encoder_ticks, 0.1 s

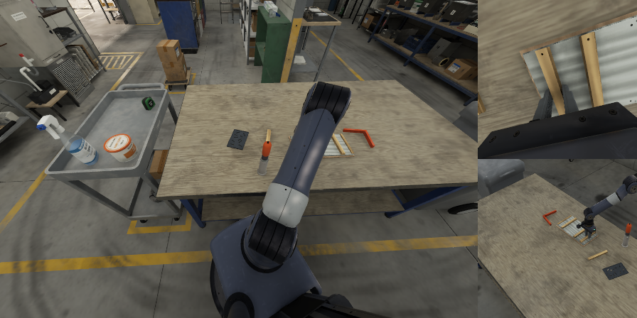R joints 52 58 62 -1 60 -30, 411 -447 30, -1 -1 -100, -37 -93 1, 22. Torso joints 430. Base. Camera 8 121 688, 55 -25 -80, -42 -91 0
2636,2702,2756,2041,2731,1711,22,430,0,0,2048

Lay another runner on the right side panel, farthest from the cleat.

2636,2705,2754,2039,2734,1712,36,430,0,0,2048
